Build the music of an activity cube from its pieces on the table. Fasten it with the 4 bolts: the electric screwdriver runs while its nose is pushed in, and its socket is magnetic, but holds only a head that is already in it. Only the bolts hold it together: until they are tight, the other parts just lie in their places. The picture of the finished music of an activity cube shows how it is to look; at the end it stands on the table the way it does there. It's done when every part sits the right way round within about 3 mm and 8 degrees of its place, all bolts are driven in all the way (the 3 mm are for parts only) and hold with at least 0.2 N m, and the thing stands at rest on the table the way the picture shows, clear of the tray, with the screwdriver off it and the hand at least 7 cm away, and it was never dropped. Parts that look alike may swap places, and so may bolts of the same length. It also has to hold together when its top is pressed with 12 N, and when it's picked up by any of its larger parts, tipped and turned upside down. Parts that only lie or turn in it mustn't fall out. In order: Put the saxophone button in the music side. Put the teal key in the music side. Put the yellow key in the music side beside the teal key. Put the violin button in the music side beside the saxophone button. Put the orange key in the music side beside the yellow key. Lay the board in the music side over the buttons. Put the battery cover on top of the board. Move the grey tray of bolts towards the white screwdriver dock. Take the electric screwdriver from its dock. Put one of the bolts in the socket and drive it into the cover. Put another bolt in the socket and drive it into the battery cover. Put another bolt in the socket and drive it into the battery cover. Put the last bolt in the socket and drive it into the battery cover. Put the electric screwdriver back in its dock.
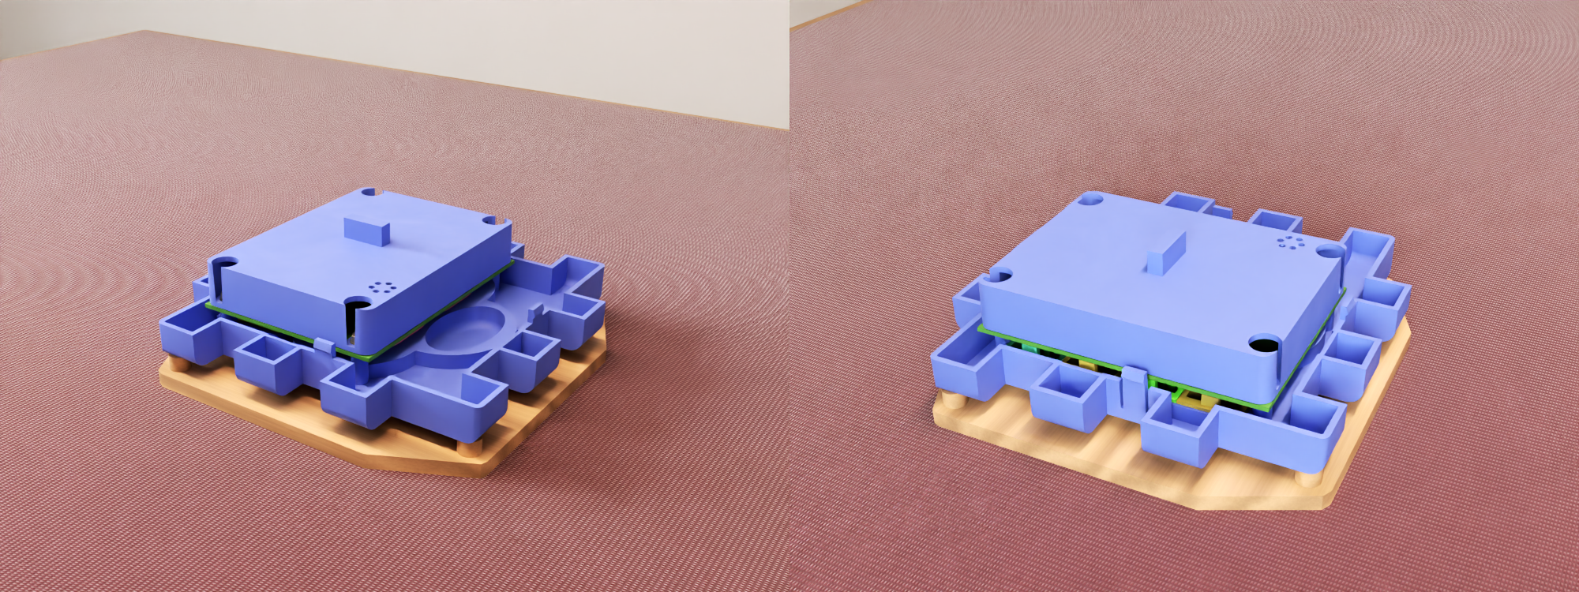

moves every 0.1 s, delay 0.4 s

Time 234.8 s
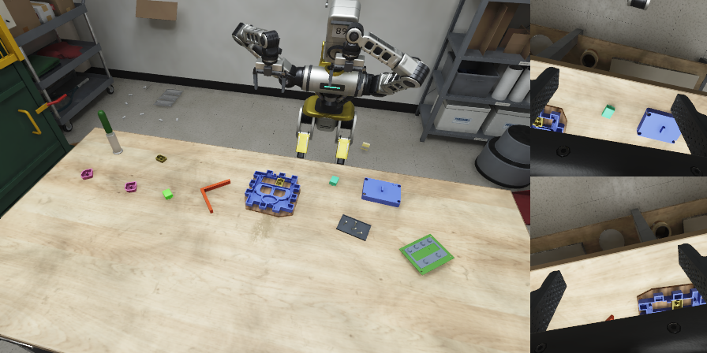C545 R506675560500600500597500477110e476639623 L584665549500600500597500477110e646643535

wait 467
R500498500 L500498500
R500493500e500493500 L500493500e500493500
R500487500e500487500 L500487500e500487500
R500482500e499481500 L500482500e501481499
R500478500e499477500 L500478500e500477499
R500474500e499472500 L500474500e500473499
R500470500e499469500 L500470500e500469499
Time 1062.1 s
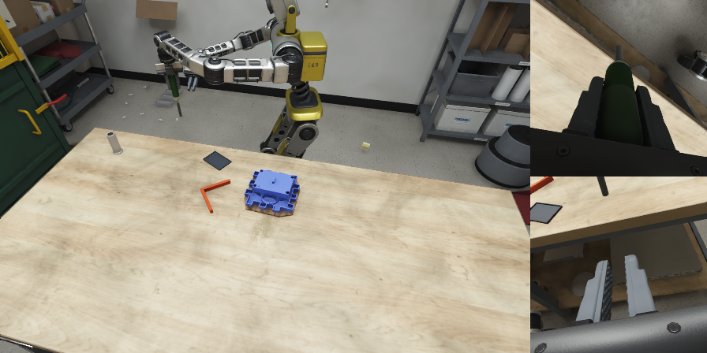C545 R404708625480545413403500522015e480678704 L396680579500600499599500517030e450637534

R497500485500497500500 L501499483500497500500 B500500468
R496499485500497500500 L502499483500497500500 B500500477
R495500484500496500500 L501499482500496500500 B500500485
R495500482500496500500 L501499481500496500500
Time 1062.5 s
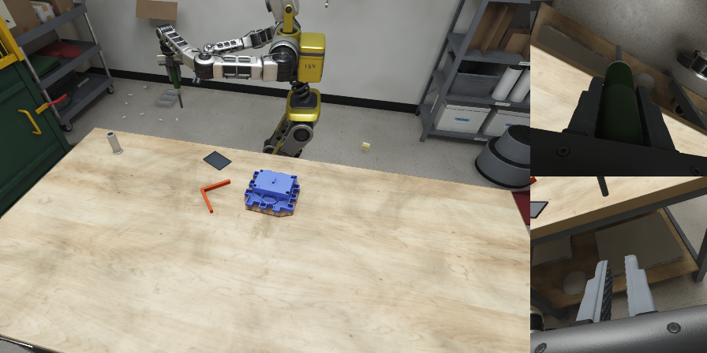C545 R407708639471545416406500533015e492679708 L395680595500600498600500506030e442637542

R495500483500497500500 L501499482501496500500 B506500499
R496500486500497500500 L501499485501497500500 B517500501
R497501492 L499500491 B531500500
R497501497500499500500 L498501496499499499500 B542500500
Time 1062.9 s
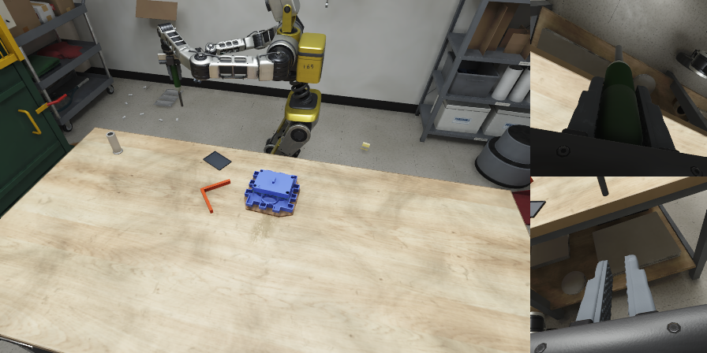C545 R408708640471545415406501533015e493679707 L395680595500600498600500506030e439638541

B552500500
R500500500 L500499500500500500500 B558500501
B562500501
R500501500 B562500501
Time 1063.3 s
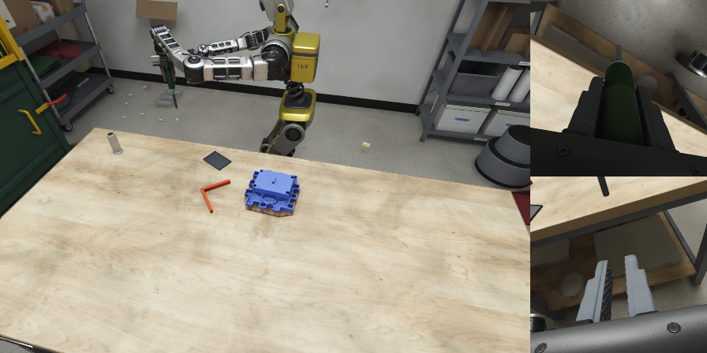C545 R394708637474545414404500530015e478679706 L383680592500600499600500510030e428638537

B560500500
B555500500
B547500501
B536500501
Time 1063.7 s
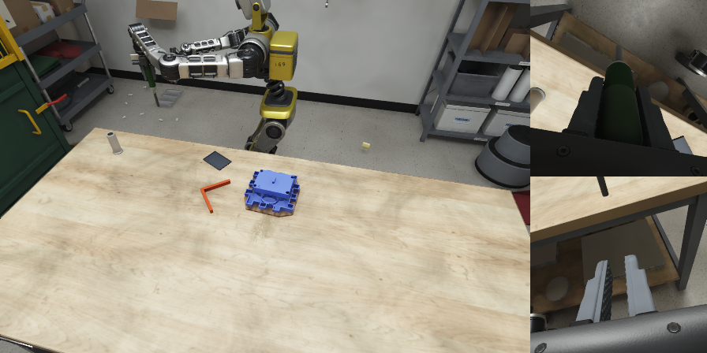C545 R368708642474545414404500529015e451679711 L357680596500600499599500510030e403638542

B524500500
B512500500
hold
hold
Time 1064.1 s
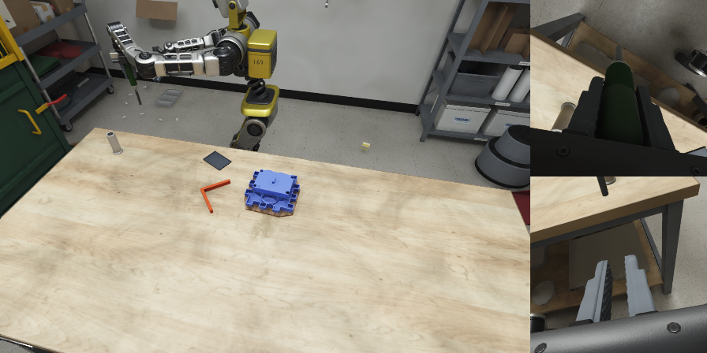C545 R349709645474545414404501529015e434679714 L338680600501600499599500510030e386638546

hold
hold
hold
hold
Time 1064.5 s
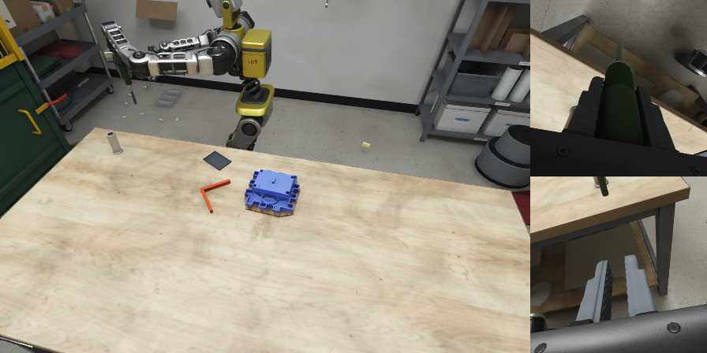C545 R345708646474545414404500529015e427679715 L334680601500600499599500510030e379638547

hold
hold
hold
hold
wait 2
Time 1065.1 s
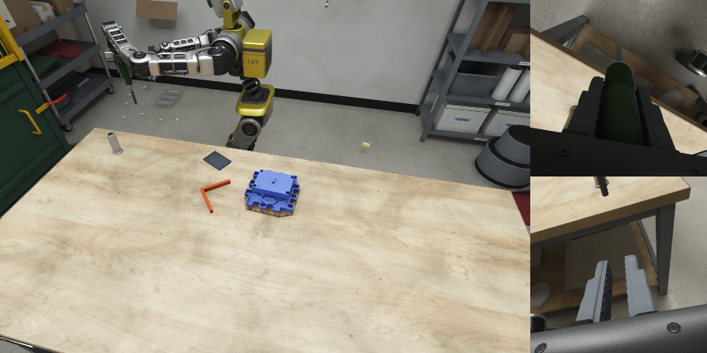C545 R345708646474545414404500529015e428679715 L334680601500600499599500510030e379638547

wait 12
L500498496
L499497491
L497495482
L495494475
L493492467
L492491461
L492490458
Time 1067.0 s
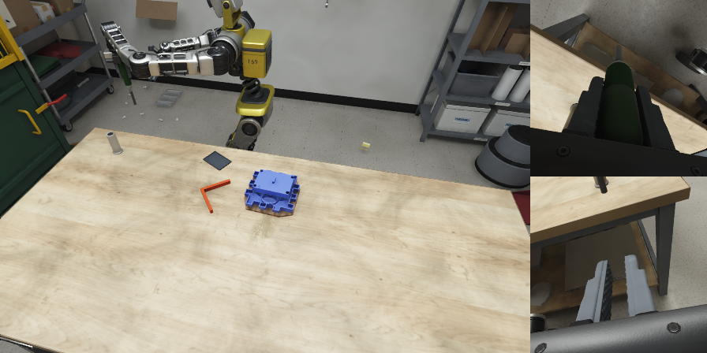C545 R345708646474545414404500529015e427679715 L333679598500600499599500510030e379638546

L492489459
L492491459
L492494458
L491494458
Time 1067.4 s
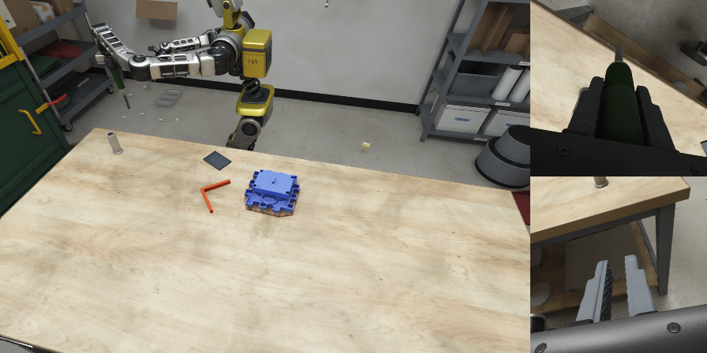C545 R345708646474545414404500529015e427679715 L330676583500600499599500510030e382637537

L491493458
L491495457
L492500457
L493504462
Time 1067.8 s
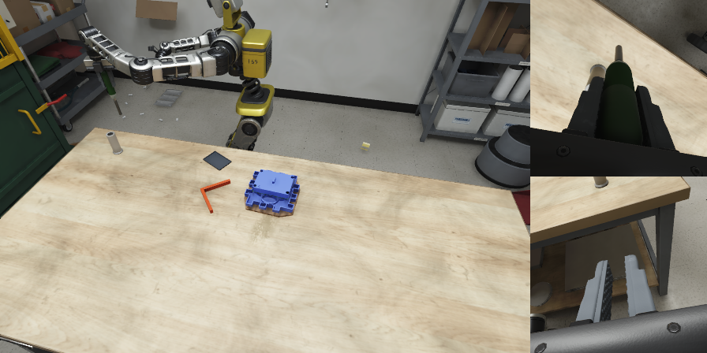C545 R345708646474545414404500529015e427679715 L326673562501600499599500510030e386636527

L493507470
L495507480
L498506490
L500503496
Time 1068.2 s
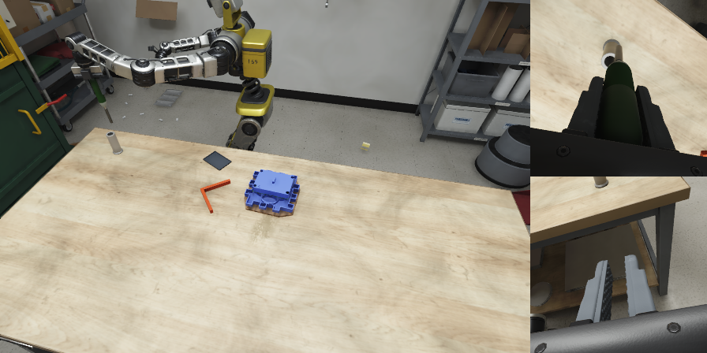C545 R345708646474545414404500529015e427679715 L323672546501600499599500510030e388635523

hold
hold
L500499501
hold
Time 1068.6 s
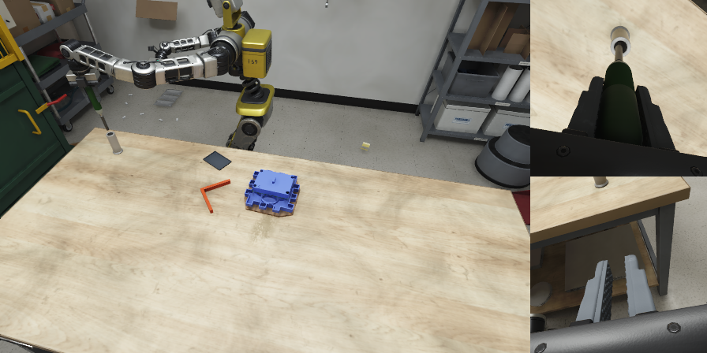C545 R345708646474545414404500529015e427679715 L321675539501600499599500510030e389636522

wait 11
L500500499
L501503498
L502510497
L504518498
L504526499
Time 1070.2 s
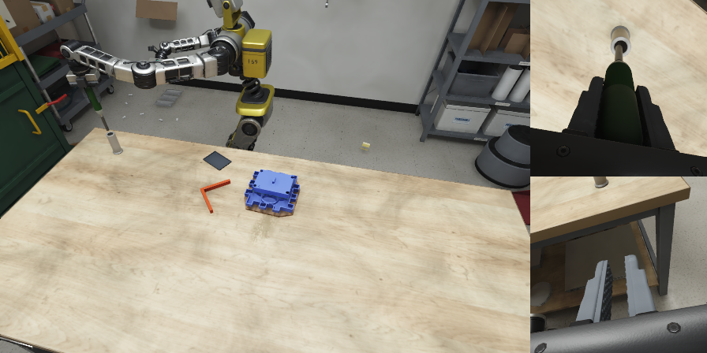C545 R345708646474545414404500529015e427679715 L321676538500600499599500510030e389637521

L502531500
L501533499
L500534500
L500531500
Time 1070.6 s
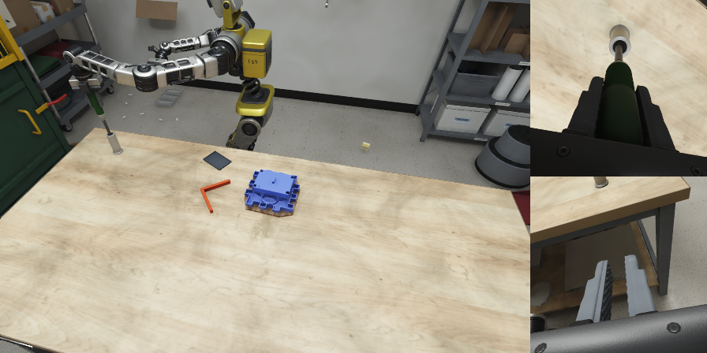C545 R345708646474545414404500529015e427679715 L322682538500600499599500510030e391639520

L500525500
L500518499
L500510500
L500504501
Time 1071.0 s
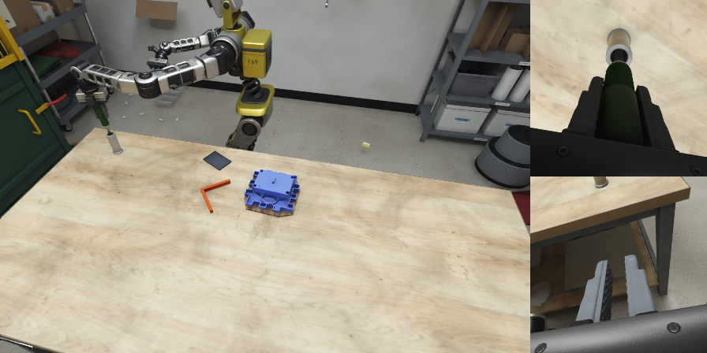C545 R345708646474545414404500529015e427679715 L323697538501600499599500510030e392645518

hold
hold
hold
hold
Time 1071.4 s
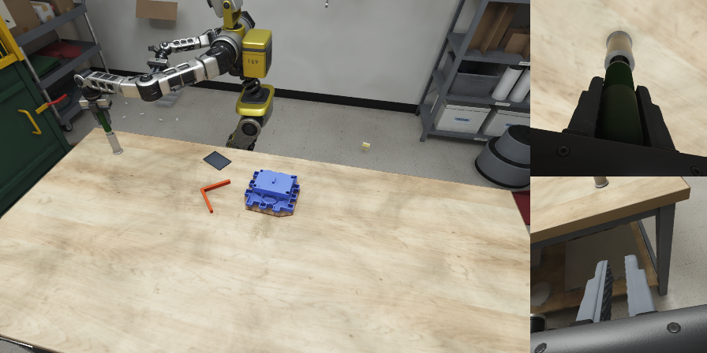C545 R345708646474545414404500529015e427679715 L322703537500600499599500510030e392648518

hold
L500504500
hold
L500506500
L500507501
L500508501
L500500500
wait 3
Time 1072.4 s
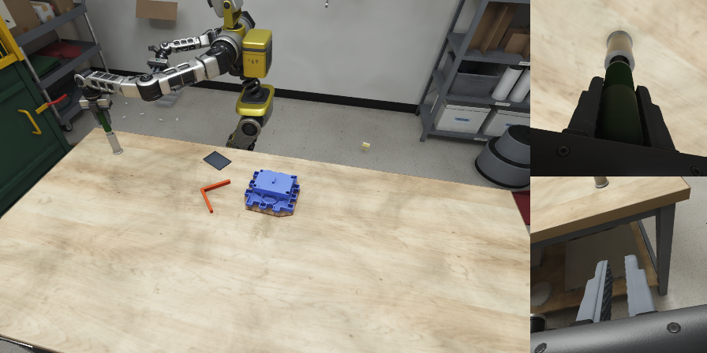C545 R345708646474545414404500529015e427679715 L322703537500600498599500510030e392648518

hold
hold
L500501500500500500525
hold
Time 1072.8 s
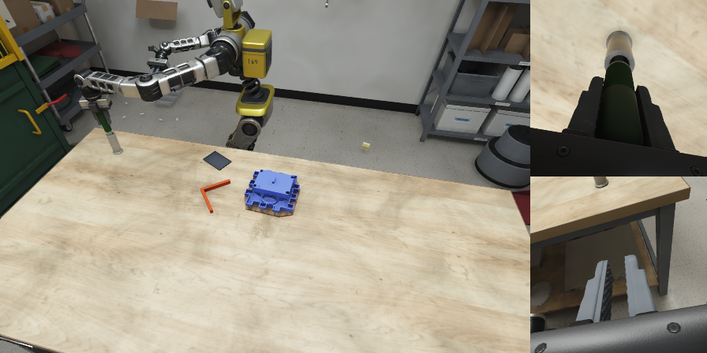C545 R345708646474545414404500529015e427679715 L322703537500600499599500510030e392648518

hold
hold
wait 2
L500499500
L500493501
